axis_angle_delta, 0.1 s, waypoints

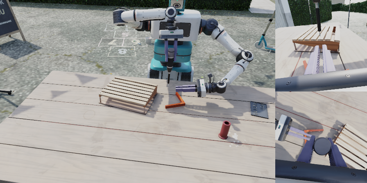R 440 -11 305, 34 7 -94, 21 -98 0, 36. L 435 50 102, 1 -99 -14, -100 -2 5, 9. Base. Camera 1634 -20 875, -82 -13 -56, -15 99 0

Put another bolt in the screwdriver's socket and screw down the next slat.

right position: -0.4 -2.3 0.8; rotation: 0.03 -0.08 -1.00 4.5; gripper: 2.0
left position: 0.4 2.5 0.0; rotation: 0.47 0.84 0.26 6.6; gripper: 1.0
base: -0.1 0.0 0.0
